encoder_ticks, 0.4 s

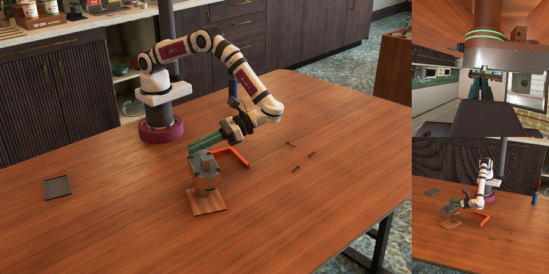R joints -9 61 72 -97 123 -81, 404 -134 164, -38 -87 -31, 92 -40 0, 4. Camera 1208 -676 737, -70 52 -49, 61 79 -5
1945,2744,2866,940,3450,1123,4

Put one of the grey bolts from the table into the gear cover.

1945,2754,2858,942,3448,1127,0
